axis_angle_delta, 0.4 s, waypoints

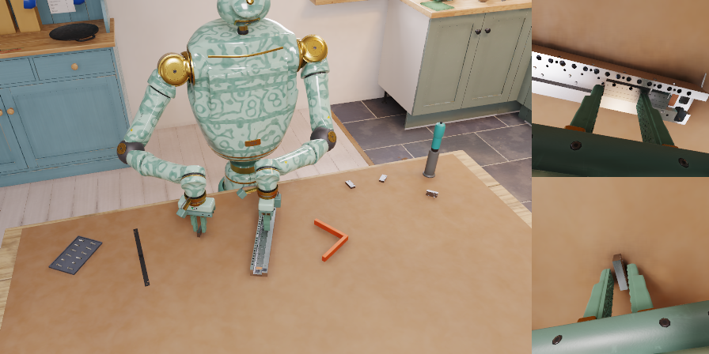R 379 -246 25, 0 0 -100, -44 -90 0, 19. L 420 -21 31, 1 -1 -100, -94 35 -1, 43. Base. Camera 1578 -330 1108, -78 21 -60, 27 96 -1

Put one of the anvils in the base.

right position: 0.0 0.1 -0.6; rotation: -0.75 0.45 0.49 0.1
left position: 0.0 -0.1 0.1; rotation: 0.90 -0.18 0.40 0.3
base: 0.0 0.0 0.0
